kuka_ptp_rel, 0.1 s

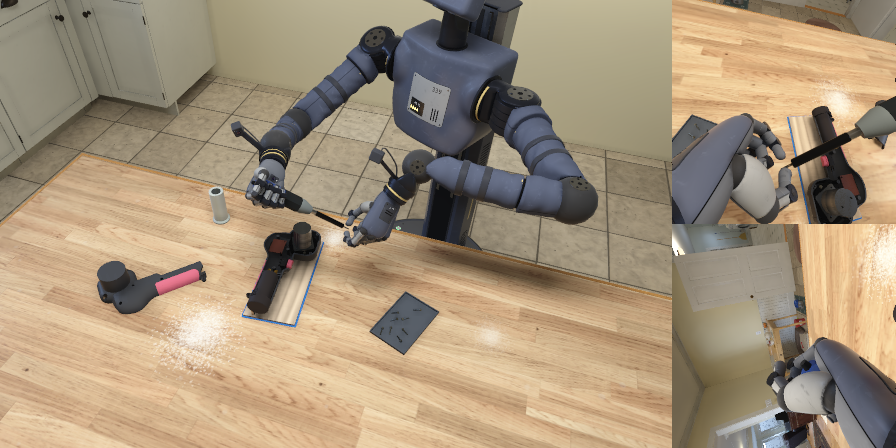R joints 59 12 -43 81 52 -25 137, 708 72 339, 26 82 50, 80 11 -59, 0, tips 36 65 102, 20 38 68, 5 37 69, -9 33 68, -22 30 67. L joints 91 56 -89 121 57 -64 132, 559 136 176, 25 -69 -68, -75 -58 31, 4, tips 17 -34 106, 18 -61 108, 6 -44 74, -10 -41 66, -22 -39 60. Torso joints 576. Base. Camera 1151 725 1016, -49 -52 -70, -73 69 0

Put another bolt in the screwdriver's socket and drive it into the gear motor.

R: PTP_REL {A1 1.71, A2 2.02, A3 -2.22, A4 0.35, A5 3.00, A6 0.92, A7 -1.77}
L: PTP_REL {A1 0.12, A2 0.91, A3 -0.04, A4 0.63, A5 0.13, A6 -0.62, A7 -0.17}
L: SET_thumb({thumb_x -0.1, thumb_y -0.5, thumb_z 0.9})
